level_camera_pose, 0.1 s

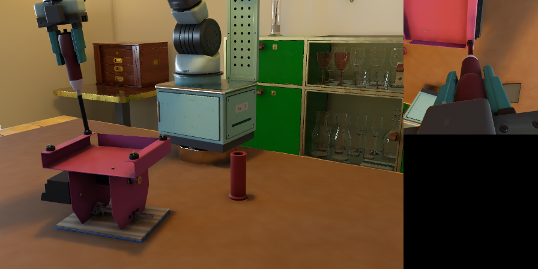R -291 65 919, 10 99 5, -99 10 8, 37. Camera 417, 0 26 97, 100 2 0
R427516480510599505401510508037

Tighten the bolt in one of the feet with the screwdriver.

R426517479512599505401512508027
